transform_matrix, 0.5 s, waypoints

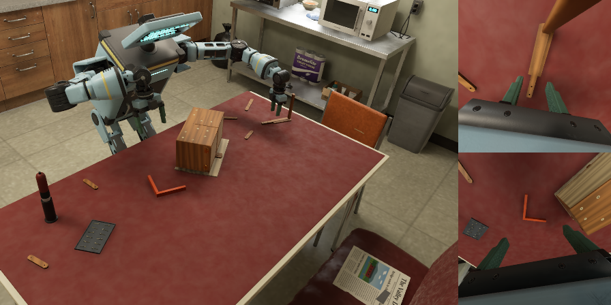R 474 -262 283, 26 0 -96, -1 100 0, 110. L 549 547 73, 0 1 -100, 92 -40 0, 46. Base. Camera 1563 -1131 1174, -50 64 -59, 75 66 8
right matrix: -0.965 -0.007 0.263 0.474 -0.007 1.000 0.002 -0.262 -0.263 0.000 -0.965 0.283; gripper: 0.110
left matrix: 0.398 0.918 -0.001 0.549 0.918 -0.398 0.005 0.547 0.004 -0.003 -1.000 0.073; gripper: 0.046
base: 0.000 0.000 0.000

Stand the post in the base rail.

left matrix: 0.398 0.917 -0.002 0.548 0.917 -0.398 0.005 0.546 0.004 -0.003 -1.000 0.043
